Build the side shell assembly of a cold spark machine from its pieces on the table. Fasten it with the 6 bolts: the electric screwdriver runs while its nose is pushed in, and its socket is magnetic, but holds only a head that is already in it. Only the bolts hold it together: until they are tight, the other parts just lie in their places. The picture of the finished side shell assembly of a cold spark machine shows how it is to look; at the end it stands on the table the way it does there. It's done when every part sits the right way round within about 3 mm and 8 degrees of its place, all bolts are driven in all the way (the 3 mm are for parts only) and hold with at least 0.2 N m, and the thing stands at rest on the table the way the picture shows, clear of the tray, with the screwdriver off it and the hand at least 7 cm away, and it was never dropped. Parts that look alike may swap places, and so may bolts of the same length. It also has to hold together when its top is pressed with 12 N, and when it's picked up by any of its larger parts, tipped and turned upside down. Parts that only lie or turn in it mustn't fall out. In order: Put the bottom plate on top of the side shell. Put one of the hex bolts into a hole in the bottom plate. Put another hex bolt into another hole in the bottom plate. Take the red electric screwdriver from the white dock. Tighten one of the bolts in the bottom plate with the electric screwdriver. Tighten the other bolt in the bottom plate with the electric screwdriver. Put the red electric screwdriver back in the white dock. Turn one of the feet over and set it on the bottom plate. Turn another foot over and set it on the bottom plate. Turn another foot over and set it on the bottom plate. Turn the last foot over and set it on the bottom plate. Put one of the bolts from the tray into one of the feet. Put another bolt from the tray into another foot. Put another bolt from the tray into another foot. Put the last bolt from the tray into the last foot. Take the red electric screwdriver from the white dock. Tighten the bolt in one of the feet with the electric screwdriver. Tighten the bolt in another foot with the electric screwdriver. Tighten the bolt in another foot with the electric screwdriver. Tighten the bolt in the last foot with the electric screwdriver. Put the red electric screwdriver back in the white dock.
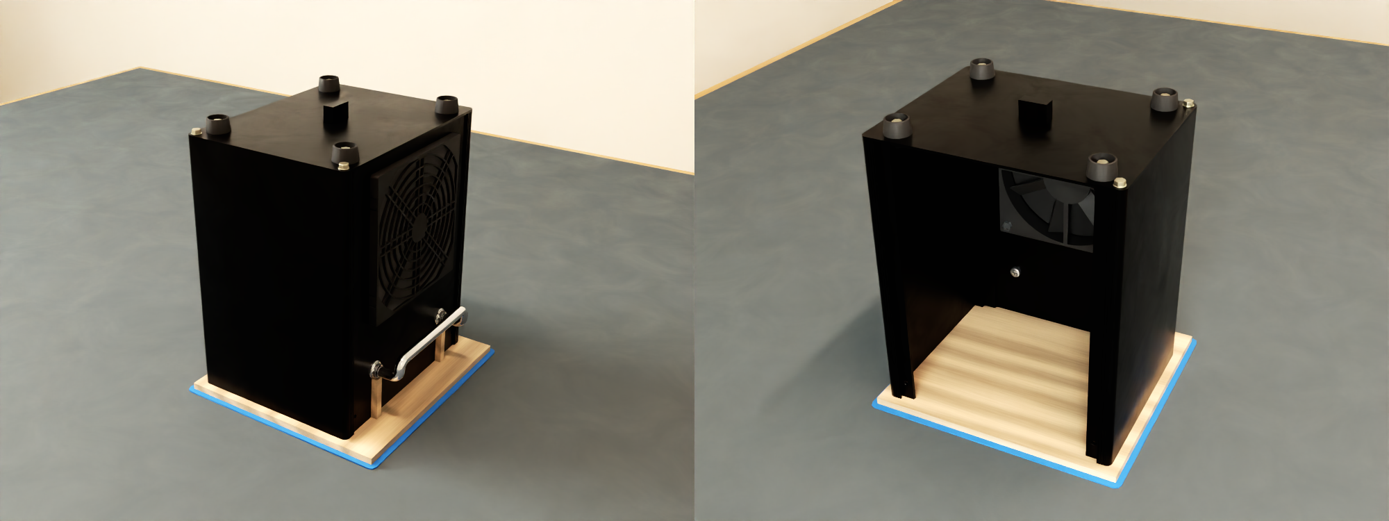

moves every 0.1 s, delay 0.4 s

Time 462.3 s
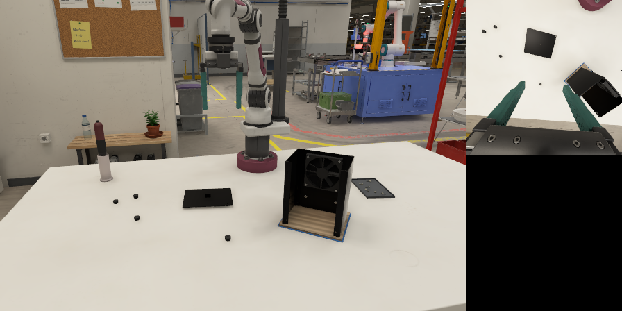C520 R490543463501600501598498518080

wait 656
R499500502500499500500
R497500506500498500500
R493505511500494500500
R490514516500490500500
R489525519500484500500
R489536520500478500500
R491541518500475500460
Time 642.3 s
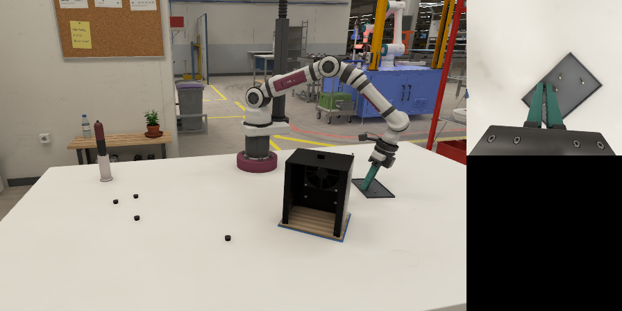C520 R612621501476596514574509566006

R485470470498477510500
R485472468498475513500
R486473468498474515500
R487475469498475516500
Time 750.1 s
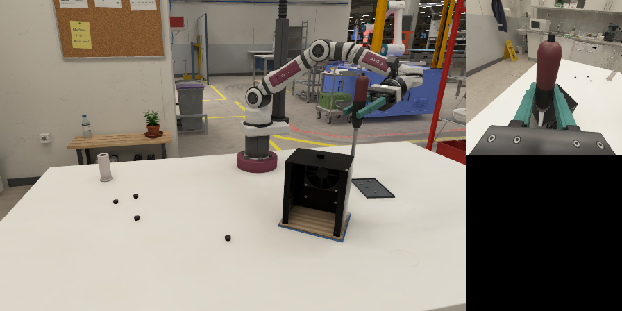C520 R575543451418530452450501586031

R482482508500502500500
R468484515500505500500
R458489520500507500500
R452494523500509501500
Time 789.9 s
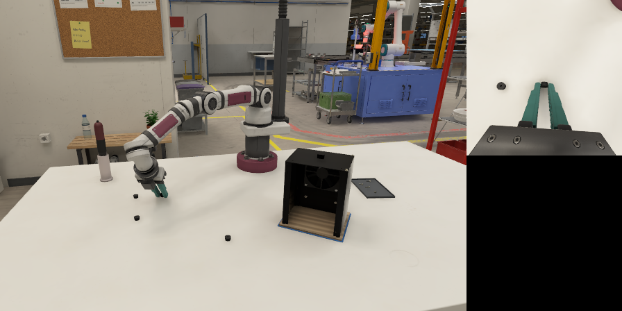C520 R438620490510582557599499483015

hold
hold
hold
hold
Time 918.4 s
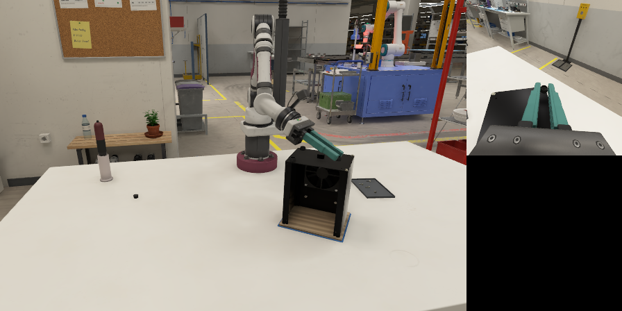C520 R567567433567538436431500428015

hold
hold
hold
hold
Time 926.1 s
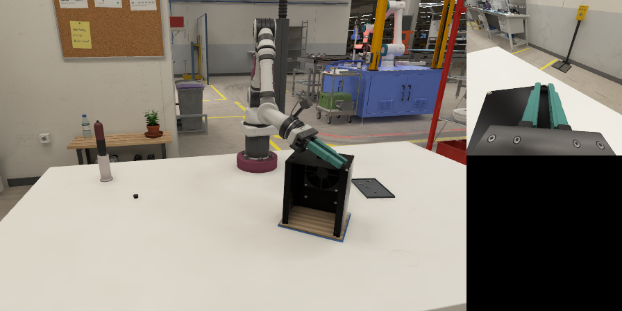C520 R568571433567538436431500428015

hold
hold
hold
R500501500501500500515
R500501500500500500508
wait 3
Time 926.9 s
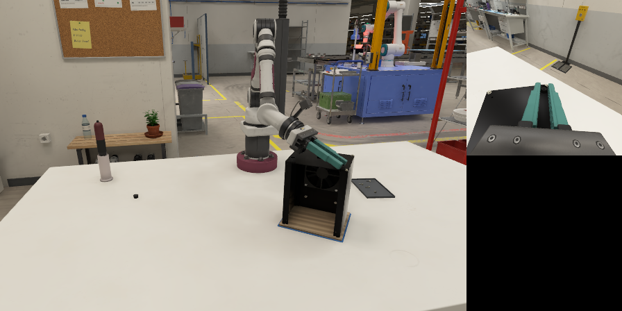C520 R568571433567537436431500428015

hold
hold
hold
hold
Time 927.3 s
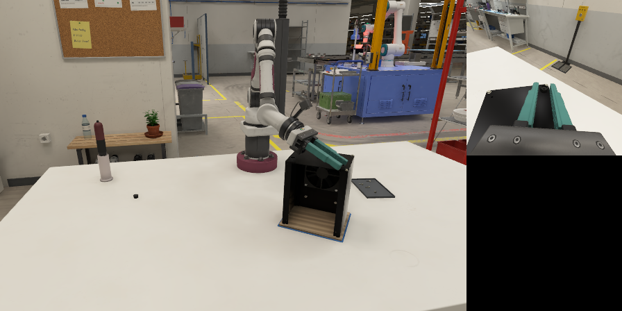C520 R568572433567537436431500428023

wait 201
R500499500
R500491500
R498482500501500501500
R485481504503500503500
R471485510504500505500
R461490514506500508500
R454495516509500510500
R449499517510499511500
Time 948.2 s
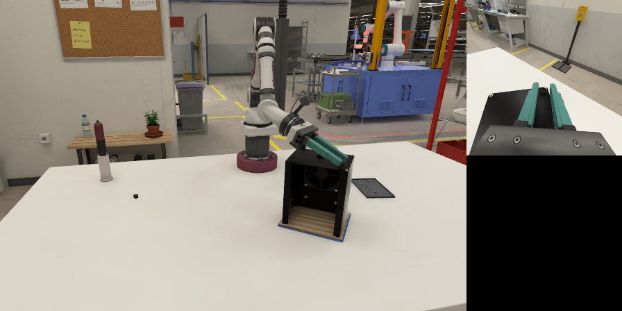C520 R567567433567539436431500428023

R447501517511499513500
R448503518512500514500
R448505519513500515500
R448508519514500516500
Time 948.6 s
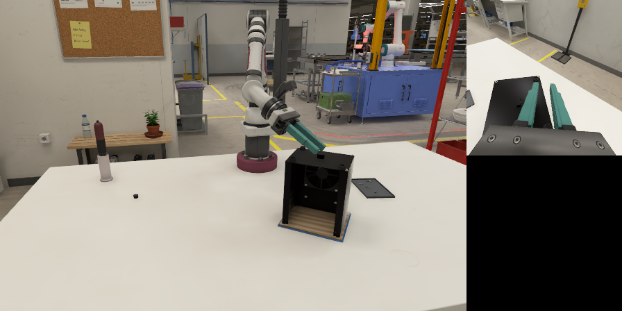C520 R549563440561553441431499428023

R448511520515500517505
R448514520515499517500
R448516520516499518500
R448519520516500519500
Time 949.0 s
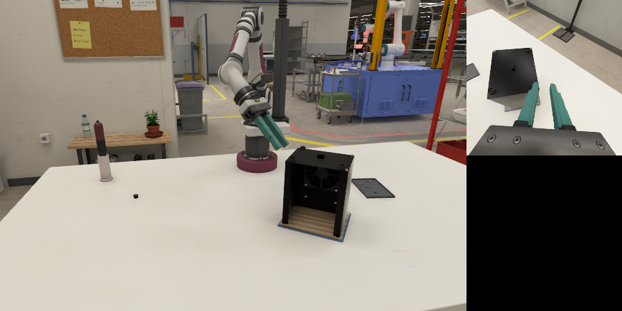C520 R526564448549573452432498427023

R449522520516500519505
R450524521516500519505
R452524521516500519497
R453524521516499519500
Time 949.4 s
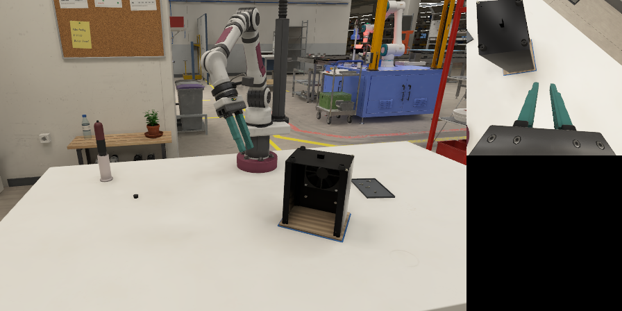C520 R503571456528591471433497426023

R453524521516499519500
R452525521516500518500
R452525520515500518500
R452524520515499518500
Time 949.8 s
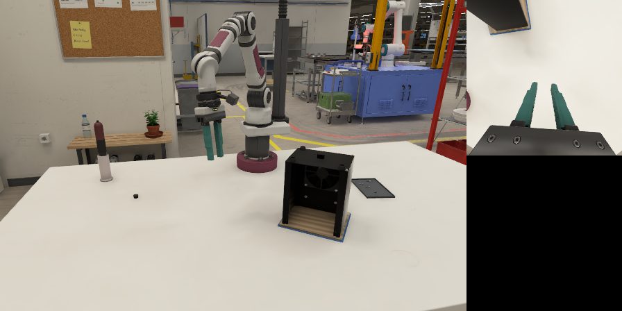C520 R482581465503600493434496425025

R451522519514499517500
R451522519513499516500
R452523520513499516500
R455524521512499515500
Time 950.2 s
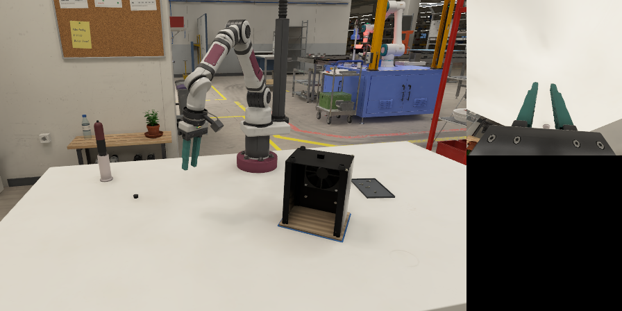C520 R461591474477596515436497423025

R457524520511499514500
R457523518510499512500
R458522516509499511500
R465521514507499509500
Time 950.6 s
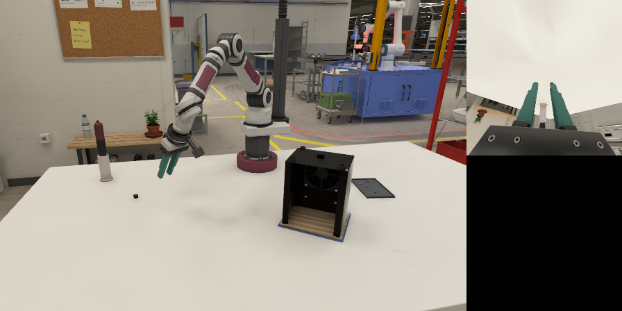C520 R440601483457584532437498422025

R474520511505499507500
R486518506
R495515502
R499509500
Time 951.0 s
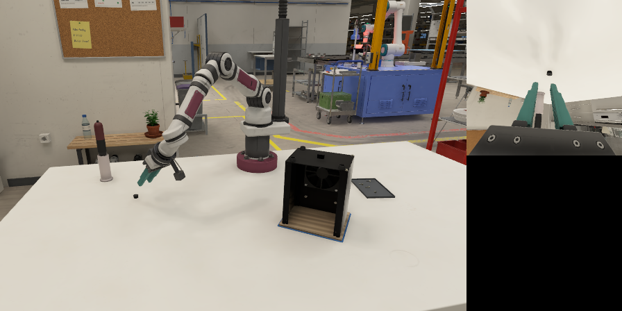C520 R422610490444571543438498422025

hold
hold
hold
hold
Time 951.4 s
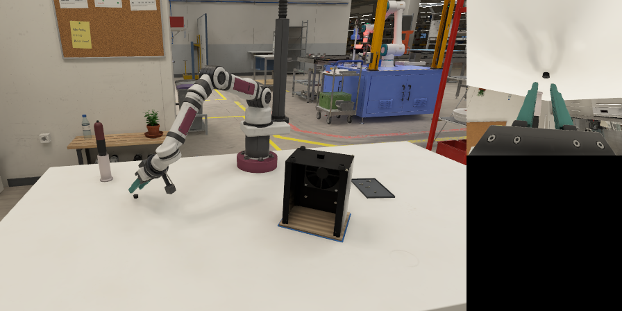C520 R416617492441567545438498422025

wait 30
R500502500
R500506499
R500508499
R500508500
R500507500
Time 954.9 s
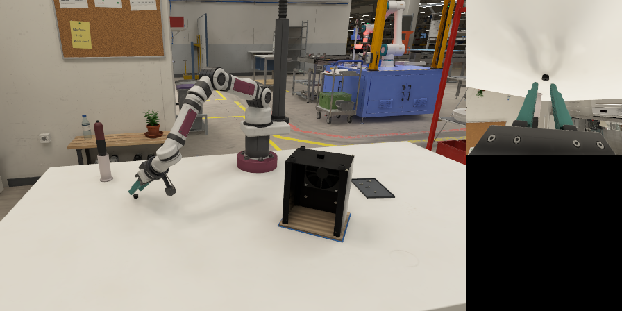C520 R416617492441567545438498421025

R500504500
R500502500
hold
hold
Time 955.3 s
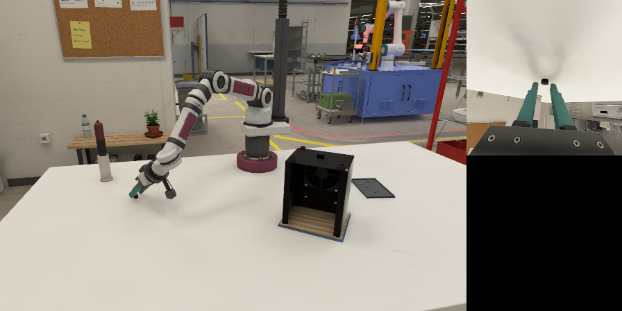C520 R416621492441567545438498421025

hold
hold
hold
hold
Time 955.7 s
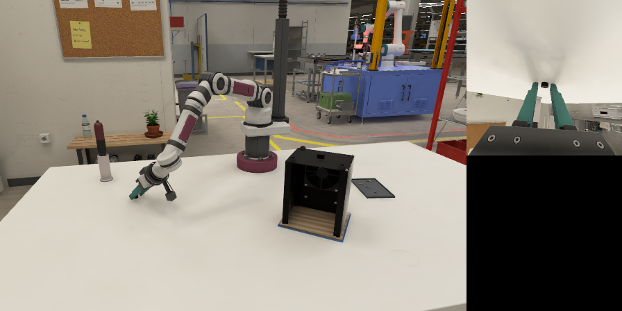C520 R416622492441567545438498421025

R500500500500500500475
hold
hold
hold
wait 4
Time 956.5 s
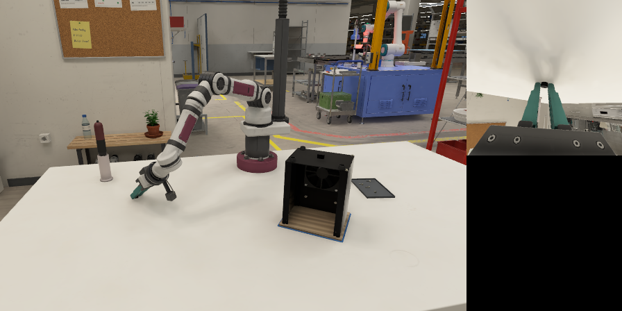C520 R416622492441567545438498421015

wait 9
R500497499
R499492499
R504490497498500497500
R517491493496498492500
R528493489493497486500
R535497487490496480500
R538499485487495476500
R536500485486495475500
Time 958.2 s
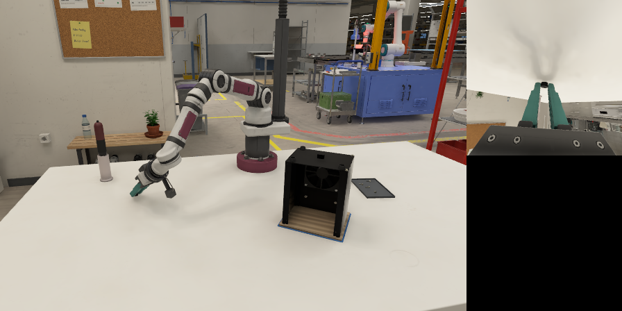C520 R418618491443570543439498421015

R534500486487495474500
R532500487487495474500
R531500487486495475500
R531500487486495475500
